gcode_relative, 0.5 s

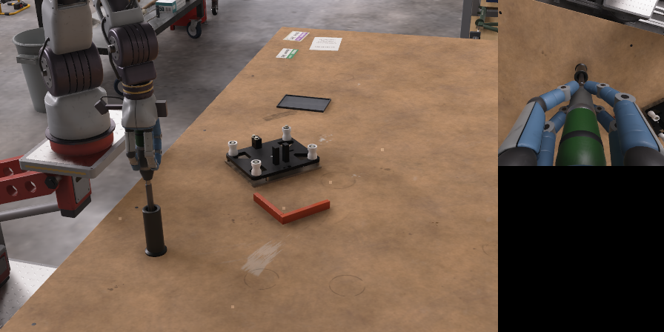R 617 -280 218, 0 0 -100, -23 97 0, 6, tips 19 -10 146, 18 12 146, -18 9 145, -18 -8 146. Base. Camera 1271 -1524 928, -29 84 -46, 95 31 -4

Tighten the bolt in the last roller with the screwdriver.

G91 G1 X21.0 Y82.2 Z34.6 A0.0 B0.0 C0.0 S0.0
